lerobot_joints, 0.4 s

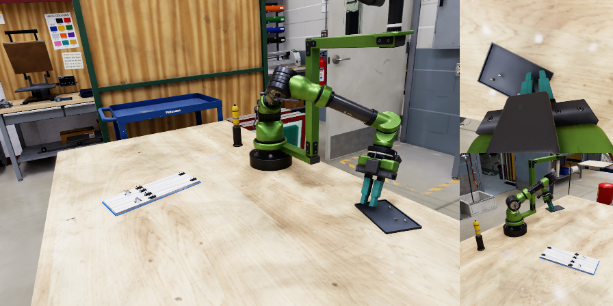R joints -62 62 64 99 -112 96 106, -31 458 24, 40 14 -91, 33 -94 0, 14. Camera 621 1013 473, -38 -86 -33, -90 43 -8
{"j1.pos": -62.0, "j2.pos": 61.8, "j3.pos": 64.2, "j4.pos": 99.4, "j5.pos": -111.8, "j6.pos": 95.5, "j7.pos": 106.5, "grip.pos": 15}

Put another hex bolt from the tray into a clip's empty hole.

{"j1.pos": -59.7, "j2.pos": 61.8, "j3.pos": 66.4, "j4.pos": 99.1, "j5.pos": -109.2, "j6.pos": 94.6, "j7.pos": 104.4, "grip.pos": 15}
